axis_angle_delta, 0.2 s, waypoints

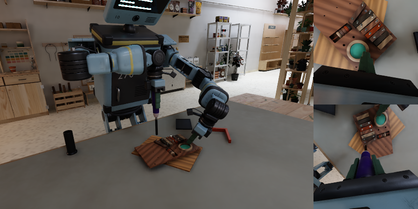R 375 -33 220, 0 0 -100, 98 -18 0, 34. L 490 75 44, -46 -27 -85, -50 86 0, 0. Base. Camera 1022 -445 472, -80 51 -31, 55 83 -3

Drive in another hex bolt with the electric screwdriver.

right position: 0.1 0.0 0.0; gripper: 2.0
left position: -0.2 0.1 -0.8; rotation: 1.00 -0.04 0.04 0.4; gripper: 0.0
base: 0.0 0.0 0.0
